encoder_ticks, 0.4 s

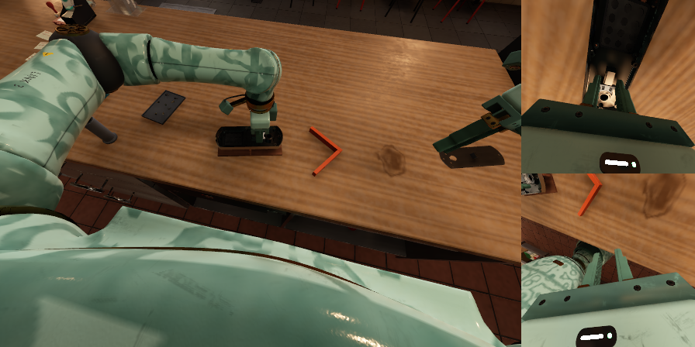R joints 76 67 -53 106 152 -124 -122, 436 -308 210, -17 38 -91, 38 -83 -41, 25. L joints 91 26 -96 98 110 -98 28, 487 94 61, 0 2 -100, 97 26 0, 27. Torso joints 256. Base. Camera 160 13 507, 40 9 -91, 23 -97 0
2910,2814,1442,3251,3773,640,661,25,3087,2347,954,3163,3298,927,2366,27,256,0,0,2048

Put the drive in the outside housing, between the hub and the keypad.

2910,2815,1442,3251,3773,640,660,25,3085,2347,953,3166,3293,929,2370,0,256,0,0,2048
